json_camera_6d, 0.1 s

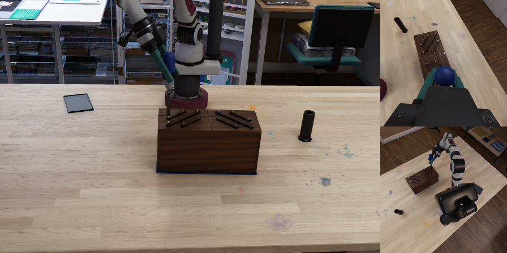R -50 -146 1332, 50 84 22, -36 43 -83, 35. Camera 808, 4 -88 -48
{"arm": {"position": [-0.050, -0.146, 1.332], "rotation": [0.789, -0.334, -0.515, -0.356, 0.434, -0.827], "gripper": 0.035}}

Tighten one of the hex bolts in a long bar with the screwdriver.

{"arm": {"position": [-0.049, -0.150, 1.311], "rotation": [0.790, -0.337, -0.513, -0.354, 0.433, -0.829], "gripper": 0.025}}
